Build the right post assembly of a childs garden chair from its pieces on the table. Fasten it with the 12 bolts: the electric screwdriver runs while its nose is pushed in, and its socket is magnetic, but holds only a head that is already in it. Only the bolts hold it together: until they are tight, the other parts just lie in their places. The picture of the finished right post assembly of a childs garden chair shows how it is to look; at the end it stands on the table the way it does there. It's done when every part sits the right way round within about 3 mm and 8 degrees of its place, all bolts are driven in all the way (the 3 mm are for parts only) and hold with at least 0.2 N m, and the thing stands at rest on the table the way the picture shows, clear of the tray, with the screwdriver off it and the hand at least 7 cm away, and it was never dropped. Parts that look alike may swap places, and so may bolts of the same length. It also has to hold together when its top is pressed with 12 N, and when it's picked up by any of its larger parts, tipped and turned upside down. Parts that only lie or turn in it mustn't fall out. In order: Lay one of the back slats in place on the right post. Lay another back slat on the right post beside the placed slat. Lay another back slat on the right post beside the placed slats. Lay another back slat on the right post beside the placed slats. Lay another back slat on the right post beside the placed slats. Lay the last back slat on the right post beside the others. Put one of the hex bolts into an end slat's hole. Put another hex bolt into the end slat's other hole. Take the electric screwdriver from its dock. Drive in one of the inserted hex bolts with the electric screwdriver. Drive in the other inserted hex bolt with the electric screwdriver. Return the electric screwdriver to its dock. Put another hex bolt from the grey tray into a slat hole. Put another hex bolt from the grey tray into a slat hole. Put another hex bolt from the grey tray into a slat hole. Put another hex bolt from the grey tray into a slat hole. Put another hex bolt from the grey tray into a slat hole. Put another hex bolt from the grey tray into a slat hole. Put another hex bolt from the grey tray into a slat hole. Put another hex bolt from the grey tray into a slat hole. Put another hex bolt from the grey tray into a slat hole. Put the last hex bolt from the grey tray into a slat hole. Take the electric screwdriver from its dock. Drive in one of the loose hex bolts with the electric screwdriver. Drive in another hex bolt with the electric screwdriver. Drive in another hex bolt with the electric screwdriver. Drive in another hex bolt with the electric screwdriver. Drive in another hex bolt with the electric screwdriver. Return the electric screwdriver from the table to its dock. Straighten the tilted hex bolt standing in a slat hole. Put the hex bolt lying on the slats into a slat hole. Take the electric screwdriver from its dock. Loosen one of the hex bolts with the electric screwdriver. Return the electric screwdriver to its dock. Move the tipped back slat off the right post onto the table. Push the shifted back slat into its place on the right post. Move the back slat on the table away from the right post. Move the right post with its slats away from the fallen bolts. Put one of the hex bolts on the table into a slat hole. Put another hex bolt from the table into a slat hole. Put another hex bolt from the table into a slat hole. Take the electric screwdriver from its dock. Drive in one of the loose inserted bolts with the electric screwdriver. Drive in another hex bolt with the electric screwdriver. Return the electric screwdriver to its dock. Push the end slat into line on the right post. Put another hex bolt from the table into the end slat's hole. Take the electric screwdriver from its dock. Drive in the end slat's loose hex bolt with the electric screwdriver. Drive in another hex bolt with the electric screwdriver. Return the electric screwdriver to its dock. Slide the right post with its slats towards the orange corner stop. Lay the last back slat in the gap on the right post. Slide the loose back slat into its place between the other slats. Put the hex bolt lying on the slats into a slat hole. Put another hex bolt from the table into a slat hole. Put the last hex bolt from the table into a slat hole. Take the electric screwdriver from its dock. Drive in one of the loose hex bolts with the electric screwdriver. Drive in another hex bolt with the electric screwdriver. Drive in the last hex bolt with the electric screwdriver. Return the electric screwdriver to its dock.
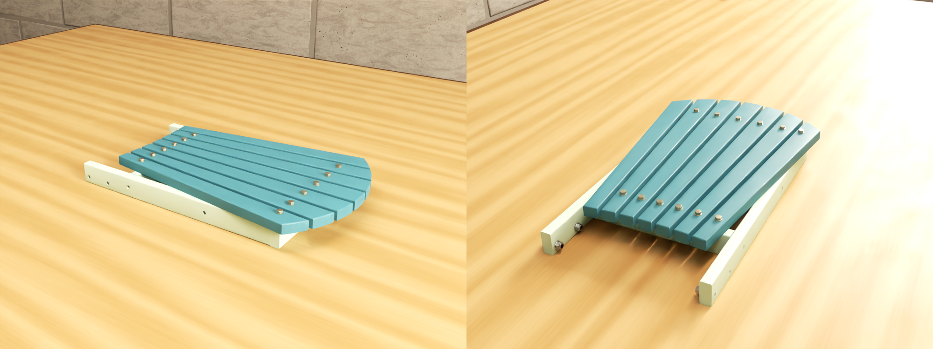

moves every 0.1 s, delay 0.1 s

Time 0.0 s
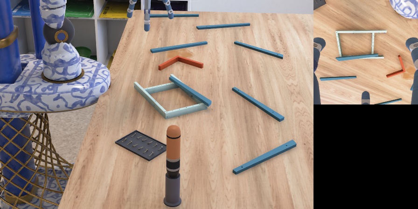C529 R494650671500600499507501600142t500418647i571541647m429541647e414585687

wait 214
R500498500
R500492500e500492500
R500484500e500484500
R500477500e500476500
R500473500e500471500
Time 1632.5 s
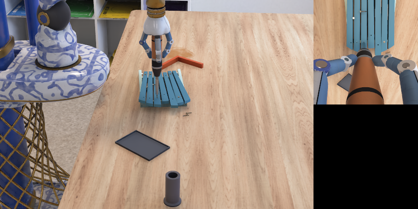C529 R501678656503600506589500455029t500475645i518511644m483513644e437564658

Rt499521490
Rt499521490
Rt499521490
Rt499521490
Rt499521490
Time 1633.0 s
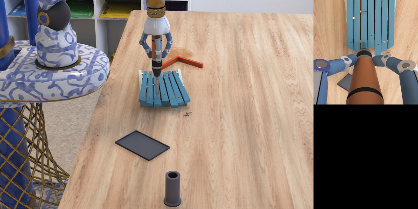C529 R501678656503600506589500455029t500475645i518511644m483513644e437564658

Rt499521490
Rt499521490
Rt499521490
Rt499521490m522483484
Rt499521490
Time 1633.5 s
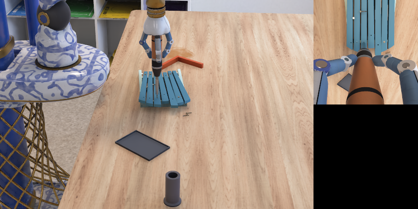C529 R501678656503600506589500455029t500475645i518511644m483513644e437564658

Rt499521490
Rt499521490
Rt499521490
R500498500t499521490i480489488
R499497500t499521490
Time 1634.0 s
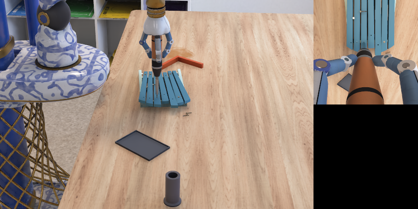C529 R501678656502600506589500455029t500475645i518511644m482513644e437564658

Rt499521490
R500497499t499521490
Rt499521490
R500498499t499521490
Rt499521490
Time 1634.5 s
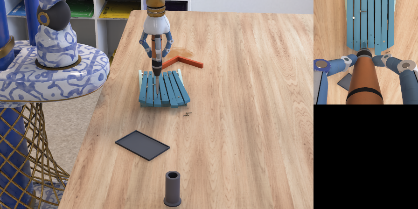C529 R501678656503600506589500455029t500475645i518511644m482513644e436564658

Rt499521490
Rt499521490
Rt499521490
Rt499521490
Rt499521490
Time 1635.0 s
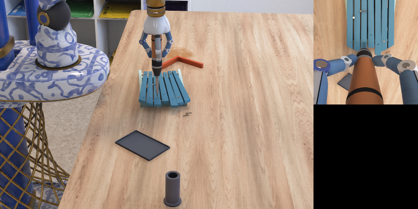C529 R501678656503600506589500455029t500475645i518511644m482513644e436564658

Rt499521490
Rt499521490
Rt499521490
R500499500t499521490
R500500500t499521490
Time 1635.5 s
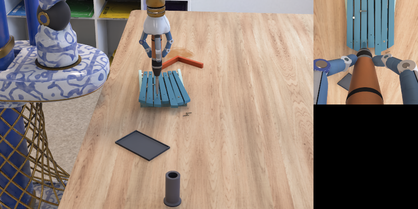C529 R501678656503600506589500455029t500475645i518511644m482513644e436564658

Rt499521490
R500500500t499521490
Rt499521490
R500500500t499521490
R500500500t499521490
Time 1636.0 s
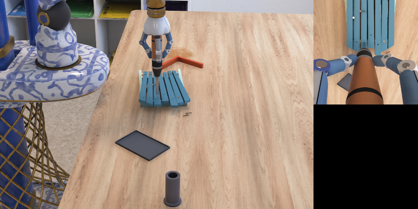C529 R501678656503600506589500455029t500475645i518511644m482513644e437564658

R499501500t499521490
R500498500t499521490
R500498500t499521490
Rt499521490
Rt499521490
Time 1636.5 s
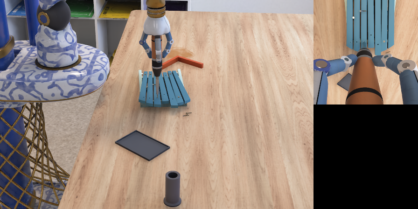C529 R501678656503600506589500455029t500475645i518511644m482513644e437564658

Rt499521490
Rt499521490
Rt499521490
Rt499521490
Rt499521490
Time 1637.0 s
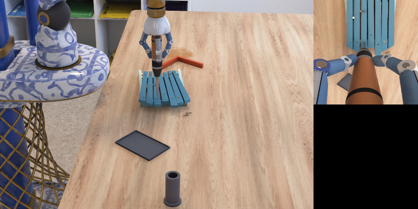C529 R501678656503600506589500455029t500475645i518511644m482513644e437564658

Rt499521490
Rt499521490
Rt499521490
Rt499521490
Rt499521490
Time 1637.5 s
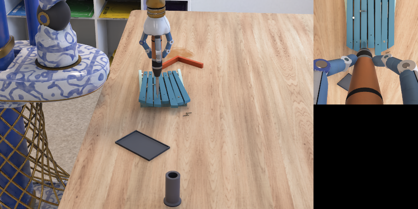C529 R501678656503600506589500455029t500475645i518511644m482513644e437564658

Rt499521490
Rt499521490
Rt499521490
Rt499521490
Rt499521490
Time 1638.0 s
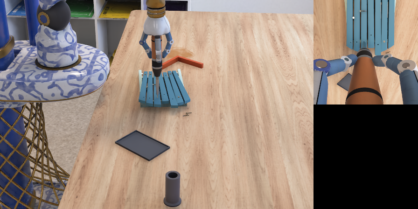C529 R501678656503600506589500455029t500475645i518511644m482513644e437564658

Rt499521490
Rt499521490
Rt499521490
Rt499521490
Rt499521490
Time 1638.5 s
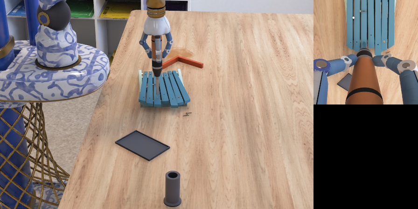C529 R501678656503600506589500455029t500475645i518511644m482513644e437564658

Rt499521490
Rt499521490
Rt499521490
Rt499521490
Rt499521490
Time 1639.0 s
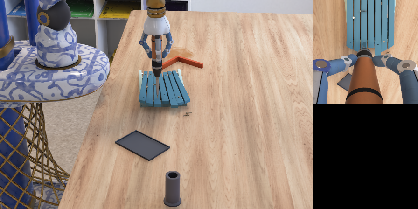C529 R501678656503600506589500455029t500475645i518511644m482513644e437564658

Rt499521490
Rt499521490
Rt499521490
Rt499521490
Rt499521490
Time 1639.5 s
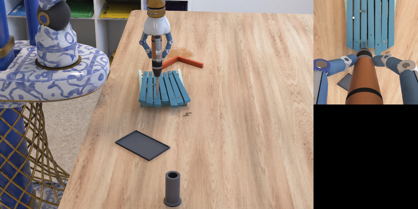C529 R501678656503600506589500455029t500475645i518511644m482513644e437564658

Rt499521490
Rt499521490
Rt499521490
Rt499521490
Rt499521490
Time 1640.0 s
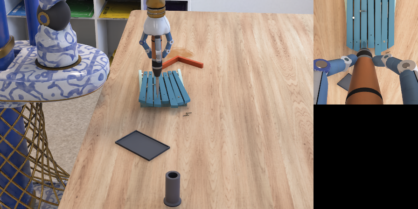C529 R501678656503600506589500455029t500475645i518511644m482513644e437564658

Rt499521490
Rt499521490
Rt499521490
Rt499521490
Rt499521490
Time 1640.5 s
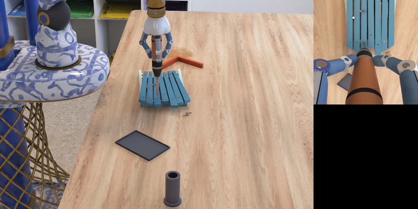C529 R501678656503600506589500455029t500475645i518511644m482513644e437564658

Rt499521490
Rt499521490
Rt499521490
Rt499521490
Rt499521490
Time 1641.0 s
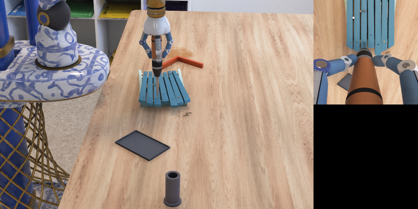C529 R501678656503600506589500455029t500475645i518511644m482513644e437564658

Rt499521490
R500498500t499521490
R500496500t499521490
Rt499521490
Rt499521490i481488488
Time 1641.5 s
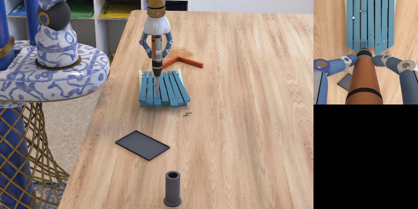C529 R501678656503600506589500455029t500475645i518511644m482513644e437564658

Rt499521490
Rt499521490
Rt499521490
Rt499521490
Rt499521490
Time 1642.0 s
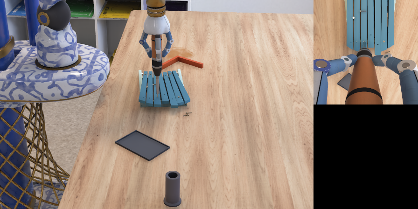C529 R501678656503600506589500455029t500475645i518510644m483513644e436564658

Rt499521490
Rt499521490
Rt499521490
Rt499521490
Rt499521490
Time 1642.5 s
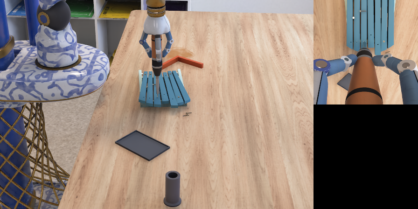C529 R501678656503600506589500455029t500475645i518510644m483513644e436564658

Rt499521490
Rt499521490
Rt499521490
Rt499521490
Rt499521490i480489488
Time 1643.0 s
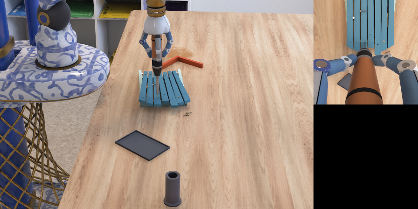C529 R501678656503600506589500455029t500475645i518510644m483513644e436564658

Rt499521490
Rt499521490
Rt499521490
Rt499521490
Rt499521490
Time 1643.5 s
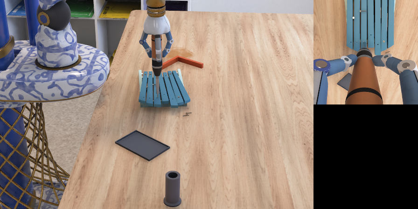C529 R501678656503600506589500455029t500475645i518510644m483513644e436564658

Rt499521490
Rt499521490
Rt499521490
Rt499521490
Rt499521490
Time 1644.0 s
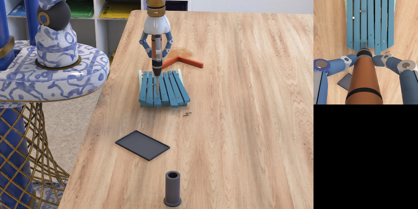C529 R501678656503600506589500455029t500475645i518510644m483513644e436564658

Rt499521490
Rt499521490
Rt499521490
Rt499521490
Rt499521490
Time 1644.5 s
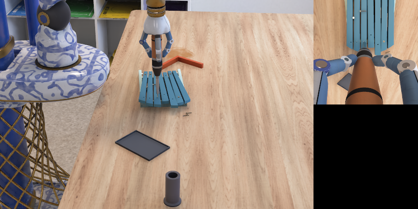C529 R501678656503600506589500455029t500475645i518510644m483513644e436564658

Rt499521490
Rt499521490
Rt499521490
Rt499521490
Rt499521490
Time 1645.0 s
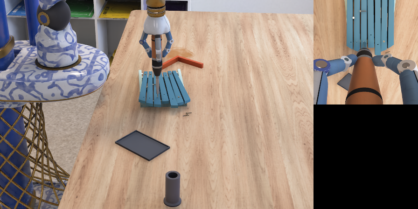C529 R501678656503600506589500455029t500475645i518510644m483513644e436564658

Rt499521490
Rt499521490
Rt499521490
Rt499521490
Rt499521490
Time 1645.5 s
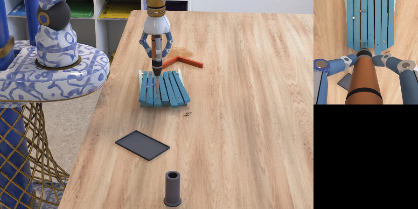C529 R501678656503600506589500455029t500475645i518510644m483513644e436564658

Rt499521490
Rt499521490
Rt499521490
R499498499t499521490
R498498499t499521490
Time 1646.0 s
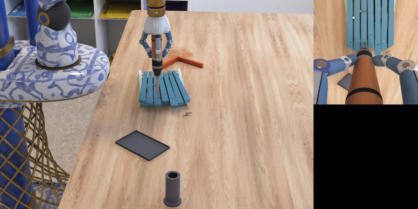C529 R501678656503600506589500455029t500475645i518510644m483513644e436564658

Rt499521490
R499499500t499521490
Rt499521490
Rt499521490
Rt499521490
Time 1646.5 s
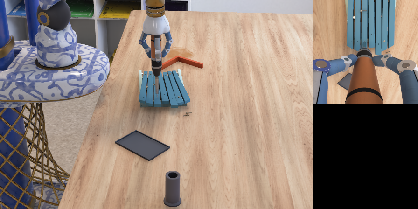C529 R501678656503600506589500455029t500475645i518511644m483513644e436564659

Rt499521490
Rt499521490
Rt499521490
Rt499521490
Rt499521490
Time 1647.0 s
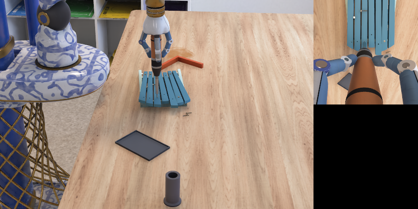C529 R501678656503600506589500455029t500475645i518511644m483513644e436564659

Rt499521490
Rt499521490
Rt499521490
Rt499521490
Rt499521490
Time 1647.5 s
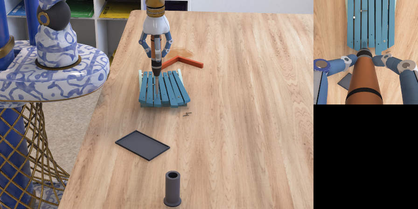C529 R501678656503600506589500455029t500475645i518511644m483513644e436564659

Rt499521490
Rt499521490
Rt499521490
Rt499521490
Rt499521490
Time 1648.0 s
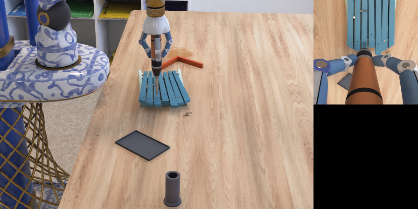C529 R501678656503600506589500455029t500475645i518511644m483513644e436564659

Rt499521490
Rt499521490
Rt499521490
Rt499521490
Rt499521490
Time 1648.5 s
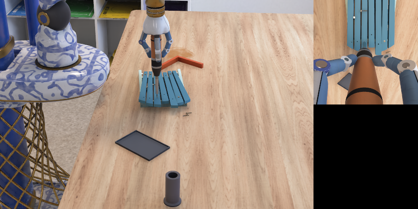C529 R501678656503600506589500455029t500475645i518511644m483513644e436564659

Rt499521490
Rt499521490
R500501500t499521490
R500504500t499521490
R499505500t499521490e501506500
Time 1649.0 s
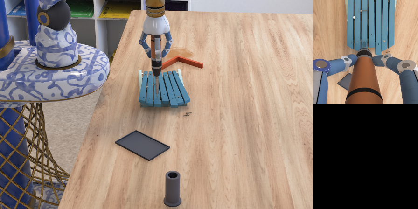C529 R501678656503600506589500455029t500475645i518511644m483513644e436564658

R500504500t499521490
R500502500t499521490
Rt499521490
Rt499521490
Rt499521490
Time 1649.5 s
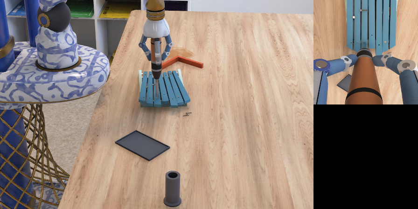C529 R501680655502600506589500455029t500475645i518511644m483513644e437565658

Rt499521490
Rt499521490
Rt499521490
Rt499521490
Rt499521490
